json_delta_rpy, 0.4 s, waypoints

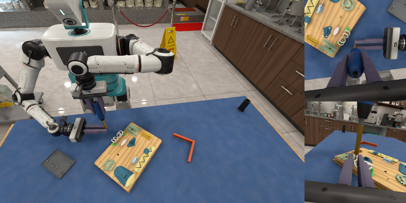R 359 50 88, 7 99 -8, 100 -7 0, 12. L 363 59 250, 0 0 -100, 2 -100 0, 32. Base. Camera 801 238 768, -67 12 -73, 15 99 2

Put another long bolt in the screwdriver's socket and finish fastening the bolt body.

{"right": {"position": {"x": -1.6, "y": -14.1, "z": 1.0}, "rotation": {"roll": 0.0, "pitch": -0.1, "yaw": 0.0}}, "left": {"position": {"x": 5.6, "y": 4.8, "z": 15.5}, "grip": 0.18}}
